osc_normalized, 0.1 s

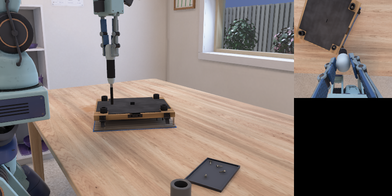R 362 92 301, 1 0 -100, 30 -95 0, 36. Base. Camera -43 -867 375, 48 84 -24, 87 -50 -1

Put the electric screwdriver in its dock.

[0.037, -0.136, 0.010, 0.000, 0.000, 0.000, 0.62, 0.000, 0.000, 0.000]
